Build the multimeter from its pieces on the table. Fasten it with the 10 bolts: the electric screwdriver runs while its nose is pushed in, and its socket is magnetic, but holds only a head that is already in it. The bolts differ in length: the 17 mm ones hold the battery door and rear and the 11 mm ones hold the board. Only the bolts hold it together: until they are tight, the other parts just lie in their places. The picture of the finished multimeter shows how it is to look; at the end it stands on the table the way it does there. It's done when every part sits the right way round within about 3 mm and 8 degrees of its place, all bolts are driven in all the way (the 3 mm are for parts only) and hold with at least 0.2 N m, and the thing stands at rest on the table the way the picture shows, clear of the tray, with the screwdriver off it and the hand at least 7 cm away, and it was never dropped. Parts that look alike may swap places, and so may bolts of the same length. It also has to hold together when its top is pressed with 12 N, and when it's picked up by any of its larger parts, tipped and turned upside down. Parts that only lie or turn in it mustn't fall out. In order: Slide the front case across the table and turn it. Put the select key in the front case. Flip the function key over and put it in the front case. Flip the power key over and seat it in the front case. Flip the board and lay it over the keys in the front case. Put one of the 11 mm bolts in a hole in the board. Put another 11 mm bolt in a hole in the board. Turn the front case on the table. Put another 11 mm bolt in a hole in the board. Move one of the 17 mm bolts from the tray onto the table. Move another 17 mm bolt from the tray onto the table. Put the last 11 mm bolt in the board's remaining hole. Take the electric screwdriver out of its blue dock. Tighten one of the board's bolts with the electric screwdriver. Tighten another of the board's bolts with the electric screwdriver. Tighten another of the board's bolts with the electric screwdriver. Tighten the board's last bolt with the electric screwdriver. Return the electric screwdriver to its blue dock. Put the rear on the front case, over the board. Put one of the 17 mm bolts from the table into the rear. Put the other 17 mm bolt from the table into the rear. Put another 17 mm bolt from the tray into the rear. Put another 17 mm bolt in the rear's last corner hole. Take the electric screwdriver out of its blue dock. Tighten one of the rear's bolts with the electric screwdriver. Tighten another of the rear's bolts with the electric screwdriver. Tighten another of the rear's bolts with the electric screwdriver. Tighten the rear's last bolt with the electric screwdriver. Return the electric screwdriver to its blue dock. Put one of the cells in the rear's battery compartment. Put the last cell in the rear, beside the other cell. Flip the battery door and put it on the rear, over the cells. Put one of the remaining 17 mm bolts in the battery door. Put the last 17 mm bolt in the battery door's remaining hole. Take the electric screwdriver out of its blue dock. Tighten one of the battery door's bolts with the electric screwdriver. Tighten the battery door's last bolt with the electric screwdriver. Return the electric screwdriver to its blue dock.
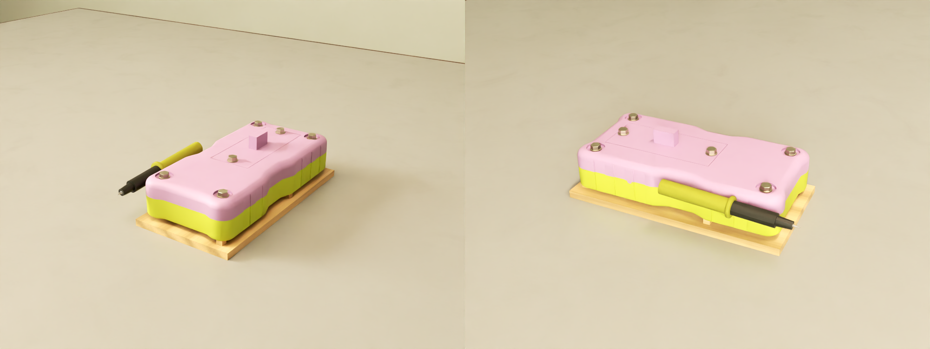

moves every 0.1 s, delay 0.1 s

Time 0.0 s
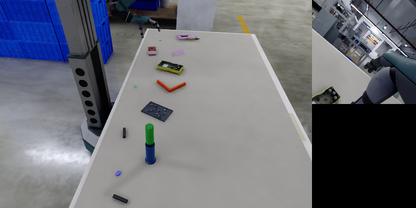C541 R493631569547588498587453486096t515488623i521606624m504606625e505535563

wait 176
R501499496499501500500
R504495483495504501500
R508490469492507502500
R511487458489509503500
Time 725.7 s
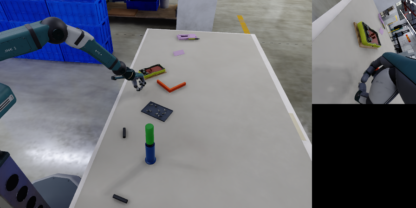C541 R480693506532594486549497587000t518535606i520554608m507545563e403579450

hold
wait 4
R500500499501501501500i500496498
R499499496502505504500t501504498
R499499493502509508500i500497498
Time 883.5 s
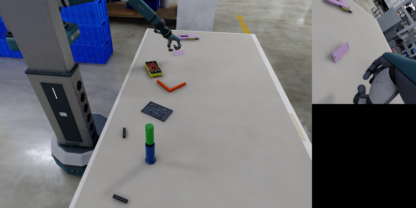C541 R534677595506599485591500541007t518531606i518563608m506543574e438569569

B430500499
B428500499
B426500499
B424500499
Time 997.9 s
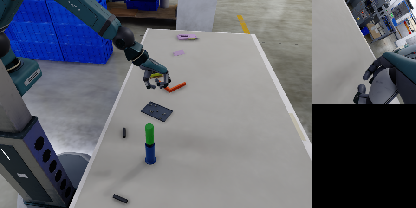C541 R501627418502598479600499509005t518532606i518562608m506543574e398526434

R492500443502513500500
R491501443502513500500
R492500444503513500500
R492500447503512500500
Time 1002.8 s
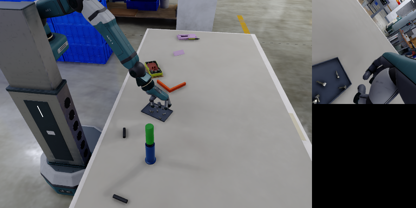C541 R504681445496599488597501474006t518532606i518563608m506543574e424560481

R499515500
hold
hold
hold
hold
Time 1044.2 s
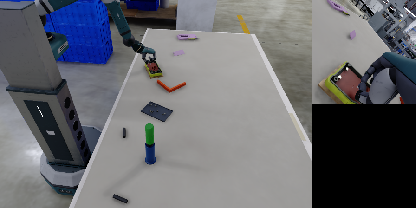C541 R492684569513599505593486533000t518536606i519553608m506543572e425555541

R497474493500501500500
R490476479500504502500
R482489463499506503500
R479498454499507504500
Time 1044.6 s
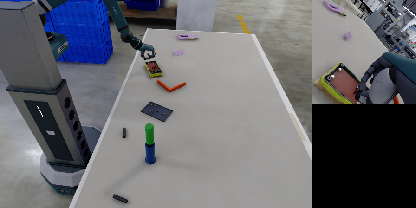C541 R489676563512599504595487530000t518536606i519553608m506543572e423548538

R479500451499508504500
R478502451499509504500
R479506452499509503500
R484521463499507503500
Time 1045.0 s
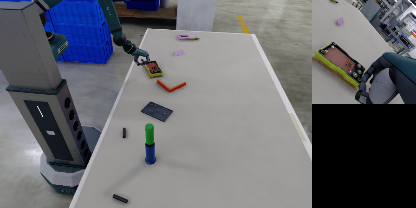C541 R481676546508600502598492520000t518536606i519553608m506543572e422542529

R490537477499504502500
R496543489
R499537495
R499522498
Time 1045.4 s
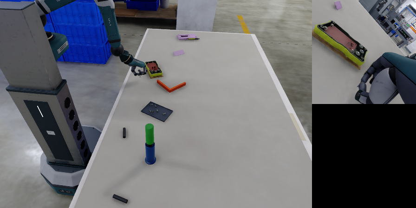C541 R476690535505600501599495513000t518536606i519553608m506543572e427551525

hold
R500501500
hold
hold
Rt500502499i501498499
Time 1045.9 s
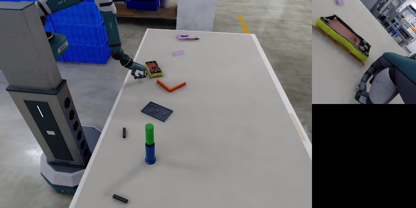C541 R476694535505600501599495513000t518536606i519553608m506543572e430556525

Rm500501499
Rt500503499m500501498
Ri500498499m500500497
hold
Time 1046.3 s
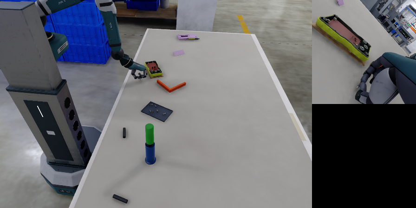C541 R476694535505600501599495513000t518537606i520553608m506544571e430556525

hold
hold
hold
R500499500499499499500
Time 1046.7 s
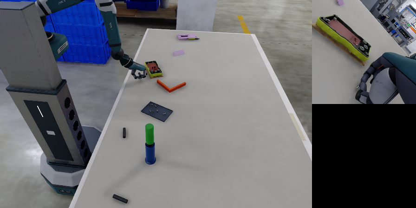C541 R476694535505600501599495513000t517537606i519553608m506543569e430556525

R500499500496495496500t500502499
R500499501493491494500
R499499501491489492500
R499499501490488491500
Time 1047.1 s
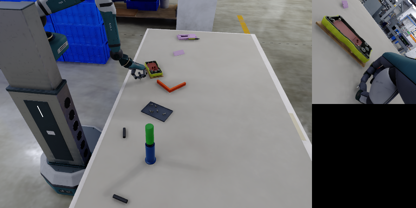C541 R476694535510599496597491521000t517537606i519553608m506543569e430557525

R499499501490487490500m500500501
R499500501489488490500
R499500501489488490500
R499499501489488490500
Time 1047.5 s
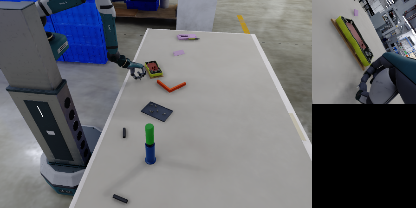C541 R476693535527595484589482542000t517537606i519553608m506543570e431559527

R499499501489489490500
R499500501488489490500
R499500501488489490500
R499500500488490490500
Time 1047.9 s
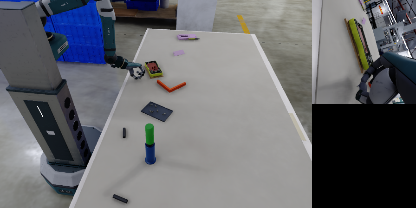C541 R477693535543586474578479559000t517537606i519553608m506543570e432563528

R499500500488490489500
R499500500487491489500
R499501501487491489500i500499500
R499501501487492489500t501501499
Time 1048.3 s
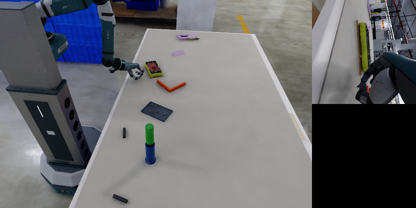C541 R477692535558575467567479571000t517537606i519553608m506543570e433568530

R499500500487492489500
R499500500487493489500i500498499
R500500500486493489500
R500503500487494490500
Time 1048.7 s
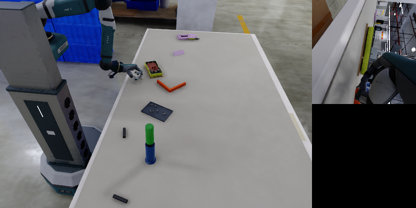C541 R477691535574555461554486583000t518537606i519553609m506543570e434574531

R500507500489495491500
R500510500493497494500
R500512500497499497500t500502499
R499511500
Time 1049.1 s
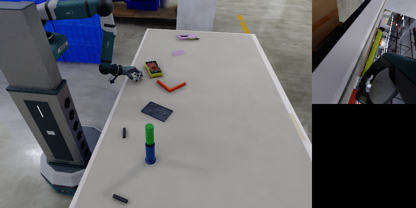C541 R477694535581542459548492587000t518537606i519553609m506543570e435582532

R499506500500500500500
Rt500501500
hold
hold
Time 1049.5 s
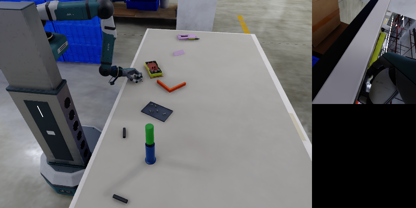C541 R477696535581541459548492587000t517537606i519553608m506543570e435585532

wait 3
Ri500499500
Rt500499500i500501500
Rt500497500i500503500
hold
hold
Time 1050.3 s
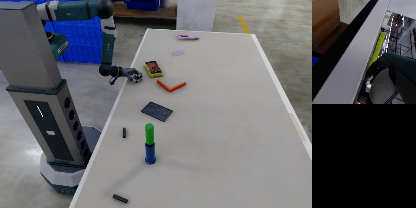C541 R477696535581542459548492587000t517536606i519553608m506543570e435585532

Rt500498500
Rt500496501i499503500
Ri499504500
Ri499503500
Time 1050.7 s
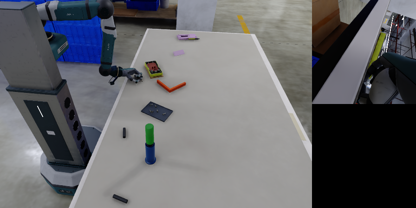C541 R477696535581542459548492587001t517534606i519555608m506543570e435585532

Rt501497500i500503500
Rt501495500i499504500m500500502
Ri500503500
R500492500501500501500t502496500m500500502
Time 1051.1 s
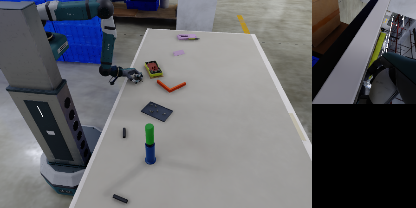C541 R477696535581542459548492587006t517530606i518560608m506543570e435585532

R500481499502501502500t502498500m500500502
R501479498505503506500t501502500m500500502
R502488496508505510500t500506499m500500502
R502496495510507513500t499505499
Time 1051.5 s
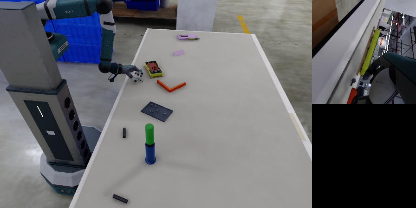C541 R477691534579546459550491586011t518527606i518562608m506543573e435577532

R502498495511508514500t499503500
R502498495511508514500
R503499495511509513500
R503499495510509513500
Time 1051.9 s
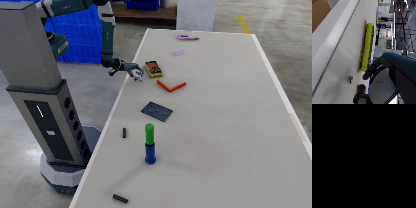C541 R478690532564566460561488579006t518532606i518562608m506543574e433567529

R503499495510510513500
R503499495510510513500
R503499495510511513500
R503498494509511512500
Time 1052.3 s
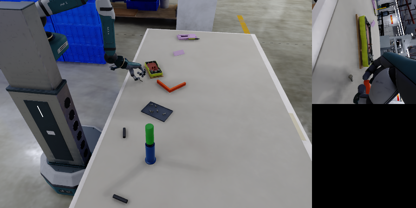C541 R478691530545582464573489568006t517532606i518562608m506543574e431560527

R503498494509511512500
R503499494509512512500
R503500494509512512500
R503500494508512512500
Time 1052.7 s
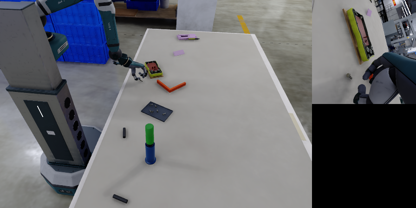C541 R478690528527591469583494556006t517532606i518562608m506543574e429555524

R503500494508513512500
R503500495508513511500
R503500494507513511500
R503500494506512510500
